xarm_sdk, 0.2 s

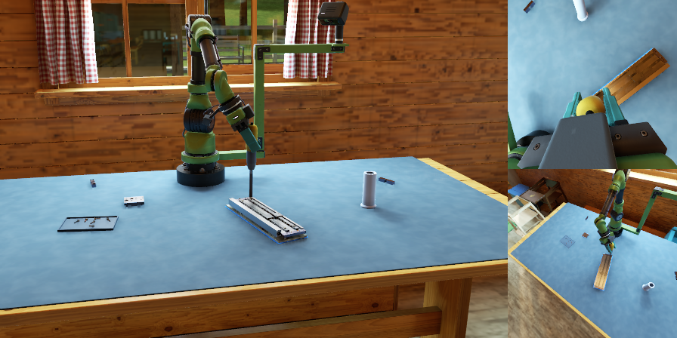R 312 128 194, 8 50 -86, 98 -21 -3, 39. Camera 1844 -194 570, -94 20 -28, 20 98 0
arm.set_servo_cartesian([312.4, 128.5, 194.3, -177.8, -30.1, 76.8])
arm.set_gripper_position(353)

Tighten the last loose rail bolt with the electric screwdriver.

arm.set_servo_cartesian([314.3, 128.8, 197.3, -179.8, -30.3, 77.9])
arm.set_gripper_position(13)
